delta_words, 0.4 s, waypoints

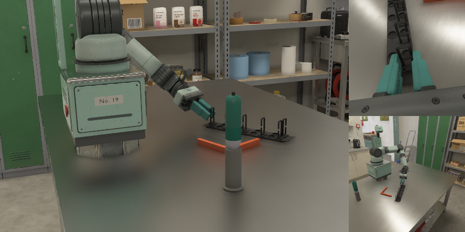R 103 403 1505, 67 49 -57, -65 0 -76, 21. Camera 449, -1 26 97, 100 3 0

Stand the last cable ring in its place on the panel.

R right 1 down 3 away 1 close 21
